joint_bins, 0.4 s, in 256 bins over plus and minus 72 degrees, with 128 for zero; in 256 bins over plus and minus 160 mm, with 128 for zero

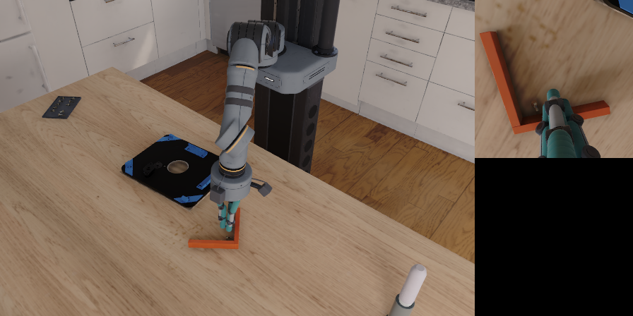R joints -35 2 61 75 -20 51 42, 587 319 786, 5 -6 -100, -32 -95 4, 6. Torso joints 739. Base. Camera 1125 856 1651, -56 -52 -64, -68 74 0

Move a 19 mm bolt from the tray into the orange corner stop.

128 128 130 126 128 127 128 23 128 128 128 128
